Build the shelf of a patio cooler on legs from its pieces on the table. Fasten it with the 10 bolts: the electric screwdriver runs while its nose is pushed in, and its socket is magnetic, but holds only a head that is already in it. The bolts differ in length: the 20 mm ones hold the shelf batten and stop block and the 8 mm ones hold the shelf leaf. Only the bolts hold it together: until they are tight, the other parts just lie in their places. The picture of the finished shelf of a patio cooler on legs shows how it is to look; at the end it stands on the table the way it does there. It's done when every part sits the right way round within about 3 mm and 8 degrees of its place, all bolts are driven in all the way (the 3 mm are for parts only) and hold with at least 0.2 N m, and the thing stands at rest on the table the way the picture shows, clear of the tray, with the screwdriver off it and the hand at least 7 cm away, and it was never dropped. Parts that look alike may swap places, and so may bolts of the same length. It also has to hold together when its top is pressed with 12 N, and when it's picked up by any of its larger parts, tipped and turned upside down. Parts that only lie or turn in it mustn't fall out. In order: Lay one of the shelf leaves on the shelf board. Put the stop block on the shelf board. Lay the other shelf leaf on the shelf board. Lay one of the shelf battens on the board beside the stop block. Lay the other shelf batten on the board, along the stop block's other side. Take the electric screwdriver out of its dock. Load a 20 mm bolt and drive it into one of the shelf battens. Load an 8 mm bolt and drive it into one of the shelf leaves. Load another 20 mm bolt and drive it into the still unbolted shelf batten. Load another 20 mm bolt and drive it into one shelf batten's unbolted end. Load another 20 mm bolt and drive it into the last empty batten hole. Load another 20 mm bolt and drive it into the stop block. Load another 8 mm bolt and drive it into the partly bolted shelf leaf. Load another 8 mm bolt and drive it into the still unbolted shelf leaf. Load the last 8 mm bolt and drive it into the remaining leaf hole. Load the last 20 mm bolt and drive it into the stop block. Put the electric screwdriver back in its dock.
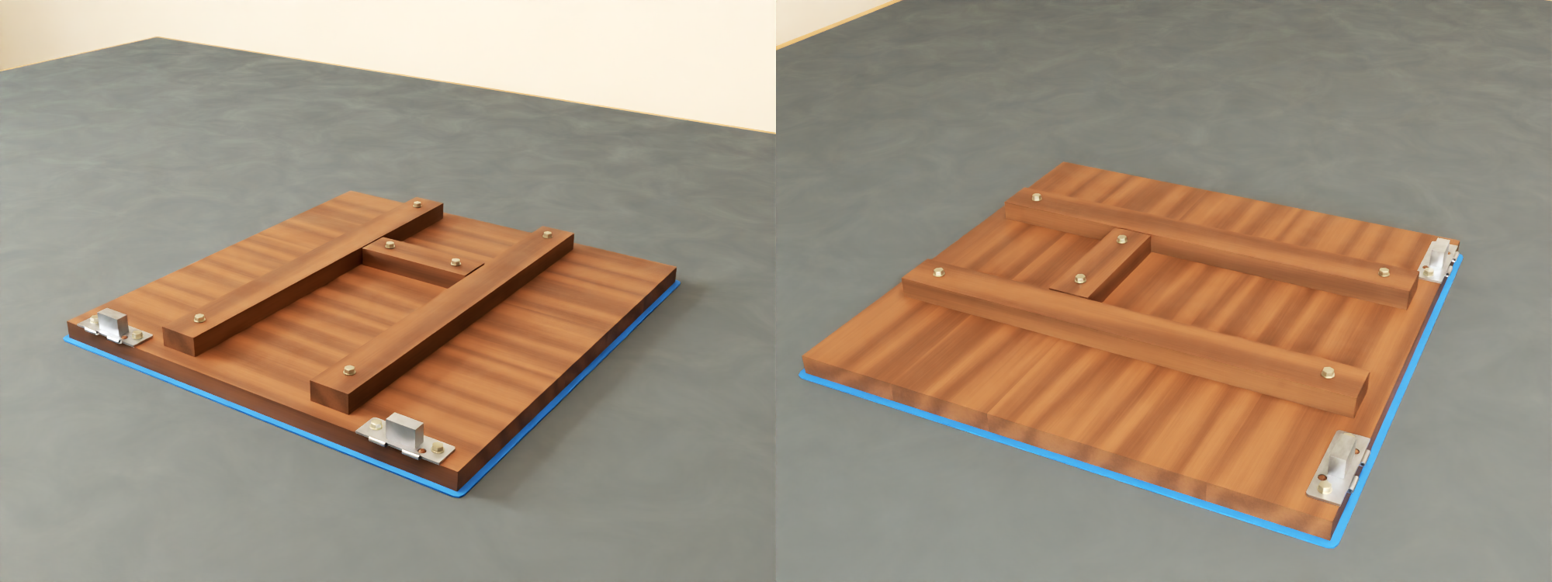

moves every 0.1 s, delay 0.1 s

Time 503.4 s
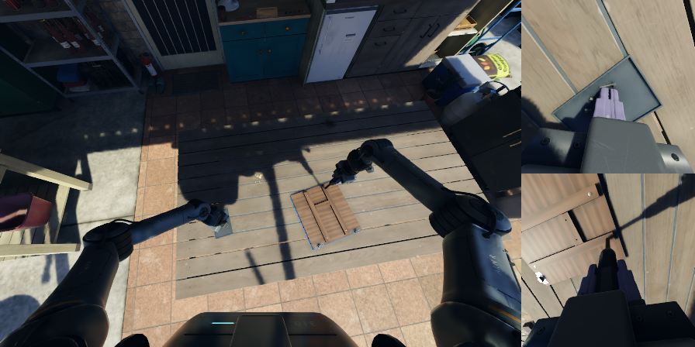C568 R595705322503600502486498599029e616602264 L453748274512599494451501413002e397628251 E500569

R500506498
R500505498
hold
hold
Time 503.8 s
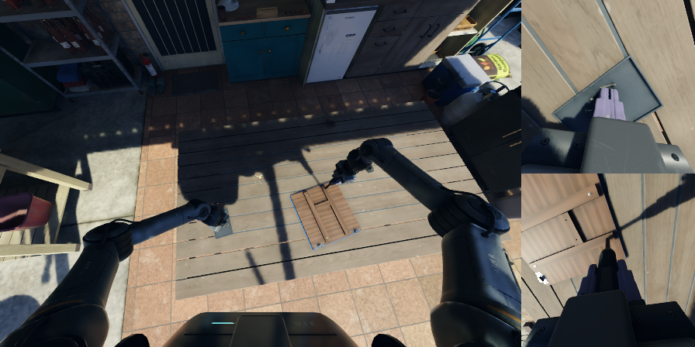C568 R595705322503600502486498599029e616602264 L453748274512599494451501413002e397628251 E500569

hold
hold
hold
hold
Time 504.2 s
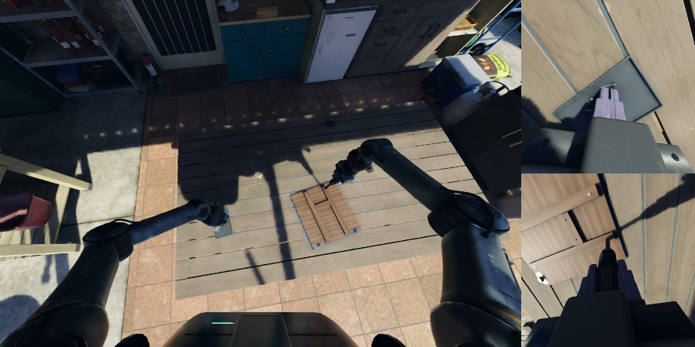C568 R595705322503600502486498599029e616602264 L453748274512599494451501413002e397628251 E500569

R500505499
hold
hold
hold
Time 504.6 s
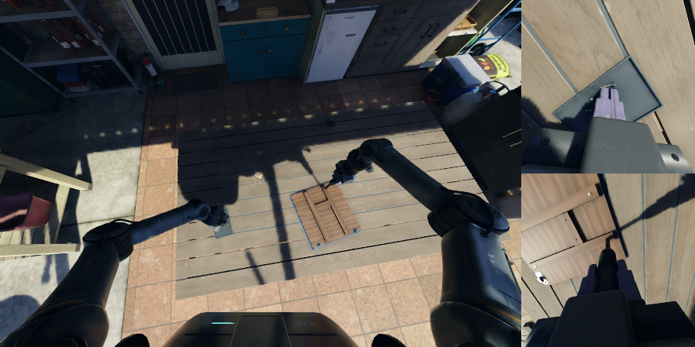C568 R595705322503600502486498599029e616602264 L453748274513599494451501413002e397628251 E500569

hold
hold
hold
hold
